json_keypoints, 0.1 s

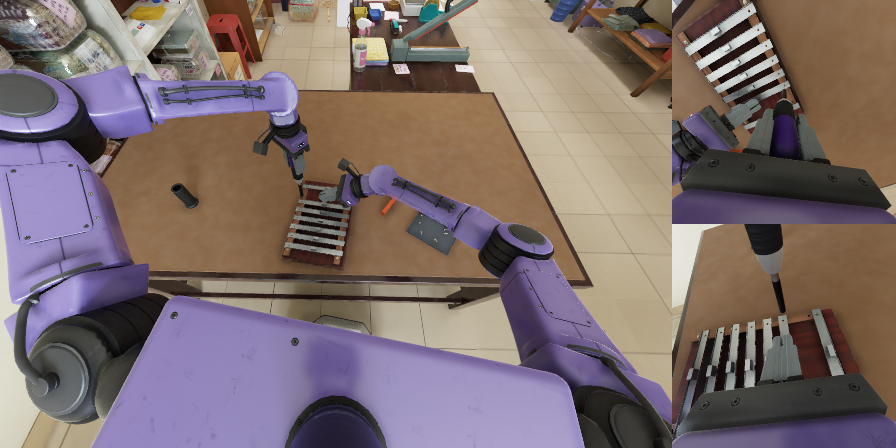R 538 133 74, 0 82 -58, 100 0 0, 2. L 543 211 201, 2 -1 -100, 58 81 1, 31. Base. Camera 115 12 691, 47 9 -88, 19 -98 0
{"right": {"points": [537.9, 34.6, 143.0, 527.5, 132.7, 73.9, 549.4, 132.6, 73.9]}, "left": {"points": [540.7, 211.8, 320.8, 557.5, 231.9, 201.0, 528.0, 190.4, 200.7]}, "base": [0.0, 0.0, 0.000]}

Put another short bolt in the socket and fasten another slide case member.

{"right": {"points": [538.1, 34.6, 139.3, 525.6, 132.8, 70.2, 551.6, 132.7, 70.2]}, "left": {"points": [539.1, 213.1, 317.1, 553.0, 229.1, 197.2, 529.3, 195.8, 197.0]}}
